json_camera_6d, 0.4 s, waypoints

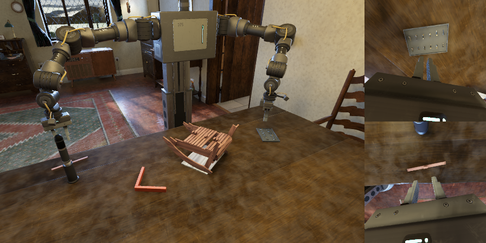R -564 85 966, 2 88 47, -80 30 -53, 34. L 485 -17 1189, 2 88 47, -40 44 -81, 10. Base. Camera 657, -2 -88 -47
{"right": {"position": [-0.564, 0.085, 0.966], "rotation": [0.606, 0.364, -0.707, -0.795, 0.300, -0.527], "gripper": 0.034}, "left": {"position": [0.485, -0.017, 1.189], "rotation": [0.916, 0.170, -0.363, -0.400, 0.435, -0.807], "gripper": 0.010}, "base": [0.000, 0.000, 0.000]}

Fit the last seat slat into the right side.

{"right": {"position": [-0.564, 0.160, 1.006], "rotation": [0.583, 0.370, -0.724, -0.812, 0.288, -0.507], "gripper": 0.034}, "left": {"position": [0.485, -0.017, 1.189], "rotation": [0.916, 0.171, -0.362, -0.400, 0.435, -0.807], "gripper": 0.010}, "base": [0.000, 0.000, 0.000]}
